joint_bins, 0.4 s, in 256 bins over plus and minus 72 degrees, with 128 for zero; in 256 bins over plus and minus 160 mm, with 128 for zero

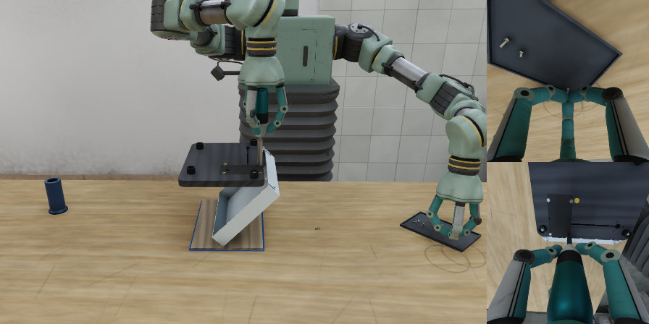R joints 105 18 -95 75 -114 113 46, 569 -87 260, 2 0 -100, -90 44 -1, 22, tips 0 -18 146, 19 11 147, -15 8 146. L joints 61 40 -59 69 -146 99 93, 619 335 20, 17 -6 -98, -18 98 -9, 0, tips 0 8 131, 7 -4 131, -6 -4 131. Torso joints 319. Base. Camera 1416 -90 515, -93 -4 -37, -4 100 -1

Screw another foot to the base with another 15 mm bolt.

127 128 128 128 128 128 128 14 127 129 127 129 128 130 128 125 126 128 128 128 128 128 128 128 0 128 128 128 128 128 128 128 128 128 128 128 128 128
